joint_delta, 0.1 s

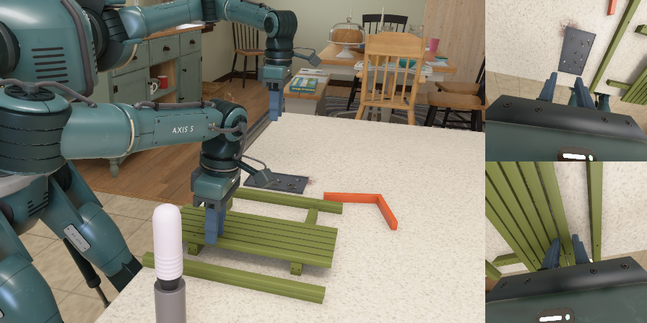R joints 81 26 -95 92 86 -84 66, 450 -79 49, -8 0 -100, 2 -100 0, 25. L joints 113 58 -114 101 101 -83 41, 459 306 171, 0 0 -100, 2 -100 0, 34. Torso joints 333. Base. Camera 698 -715 452, -28 89 -36, 95 31 2

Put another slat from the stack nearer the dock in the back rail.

R512506507513493498507526
